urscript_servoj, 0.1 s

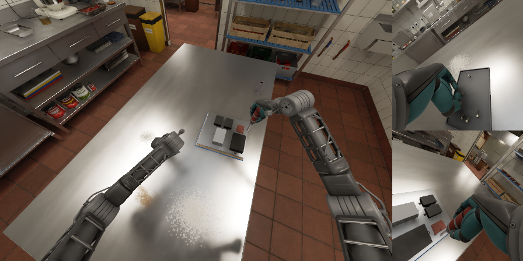R joints 42 42 -29 93 48 -77 14, 632 -297 952, -3 1 -100, 98 20 -3, 27, tips 15 24 124, 23 65 125, 6 66 125, -10 43 55. L joints 32 20 -48 90 -1 -110 103, 538 193 776, 1 2 -100, -39 -92 -2, 1, tips 17 -35 106, 18 -59 108, 6 -43 74, -10 -40 66. Torso joints 327. Base. Head 0 58. Camera 228 0 1476, 52 0 -85, 0 -100 0
servoj([0.7372, 0.7391, -0.5081, 1.6305, 0.8400, -1.3514, 0.2419]) # right
rq_move(183) # right
set_thumb([0.015, 0.024, 0.124]) # right
set_index([0.023, 0.065, 0.125]) # right
set_middle([0.006, 0.066, 0.125]) # right
set_ring([-0.010, 0.043, 0.055]) # right
servoj([0.5540, 0.3433, -0.8439, 1.5747, -0.0256, -1.9216, 1.7936]) # left
rq_move(253) # left
set_thumb([0.017, -0.035, 0.106]) # left
set_index([0.018, -0.059, 0.108]) # left
set_middle([0.006, -0.043, 0.074]) # left
set_ring([-0.010, -0.040, 0.066]) # left
set_torso([0.327])
set_base([0.000, 0.000, 0.0000])
set_head([0.0013, 1.0191])

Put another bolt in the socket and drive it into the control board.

servoj([0.7395, 0.7388, -0.5076, 1.6296, 0.8408, -1.3526, 0.2415]) # right
rq_move(224) # right
set_thumb([0.017, 0.055, 0.113]) # right
set_index([0.021, 0.050, 0.120]) # right
set_middle([0.006, 0.051, 0.119]) # right
set_ring([-0.010, 0.043, 0.056]) # right
servoj([0.5540, 0.3236, -0.8510, 1.5223, -0.0363, -1.8813, 1.8033]) # left
set_thumb([0.017, -0.035, 0.107]) # left
